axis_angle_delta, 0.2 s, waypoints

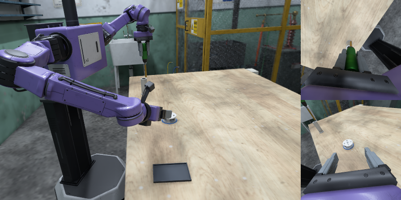R 527 -278 122, 22 88 -43, 97 -24 1, 82. L 359 174 263, 1 0 -100, -80 -60 0, 30. Camera 683 -969 469, -24 89 -38, 97 24 -5

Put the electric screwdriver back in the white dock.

right position: -0.3 -1.9 1.3; rotation: 0.26 0.48 0.83 0.2
left position: -2.5 3.7 -2.9; rotation: 0.68 0.73 0.07 0.6; gripper: 0.0
